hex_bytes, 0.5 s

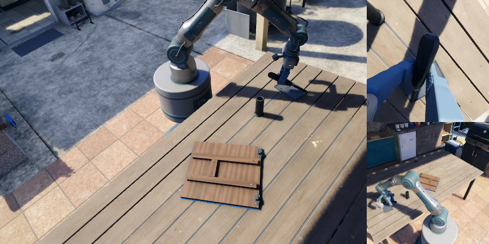R 370 935 1127, -21 98 1, 22 4 98, 29. Base. Camera 1770, -11 72 69, 99 15 0

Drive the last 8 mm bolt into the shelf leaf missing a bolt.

7F380B7BC3CF7F995BFFF800800800
